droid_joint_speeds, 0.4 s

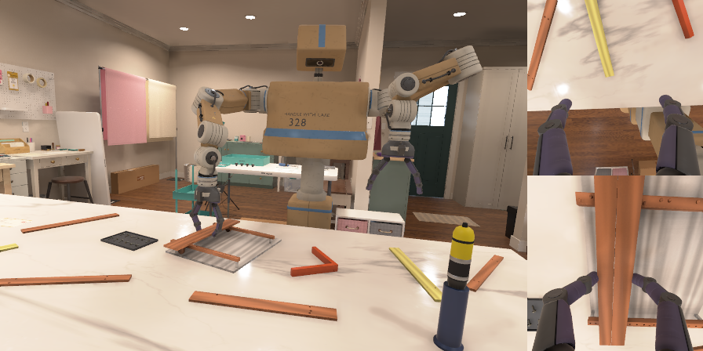R joints 87 20 -125 62 -56 13 62, 470 -285 41, 0 0 -100, 27 96 0, 44, tips 0 -31 145, 0 30 146. L joints 120 39 -124 124 -66 10 -100, 330 279 201, 0 0 -100, 0 -100 0, 126, tips 0 75 146, 0 -74 147. Torso joints 528. Base. Camera 1370 104 378, -96 -23 -16, -23 97 4

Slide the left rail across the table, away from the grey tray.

[0.03, 0.05, 0.02, 0.23, 0.00, -0.11, -0.02, 0.76, 0.000, 0.000, 0.000, 0.000, 0.000, 0.000, 0.00, 0.00, 0.00, 0.00, 0.00, 0.00, 0.00, 0.00, 0.000, 0.000, 0.000, 0.000, 0.000, 0.000, 0.000, 0.000, 0.000, 0.000]
